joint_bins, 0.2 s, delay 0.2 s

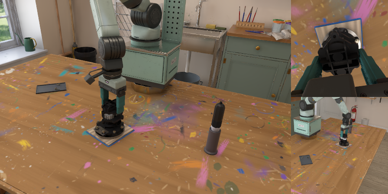R joints 16 50 34 112 -52 36 -111, 434 45 112, -2 -4 -100, 26 97 -4, 73. Camera 1057 463 545, -80 -37 -47, -43 90 3

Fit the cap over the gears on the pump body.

119 131 124 122 127 138 133 170
